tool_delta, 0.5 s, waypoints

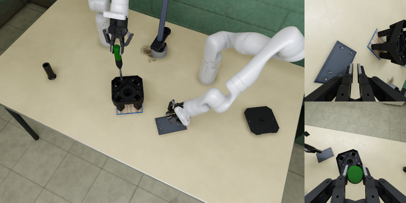R -150 868 800, -12 85 -52, -97 1 24, 31. L 94 1118 608, -52 82 24, -55 -54 63, 10. Camera 1987, 0 85 52, 100 -1 0

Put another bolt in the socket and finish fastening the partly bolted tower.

R491505508500499500469 L486481503534497446500
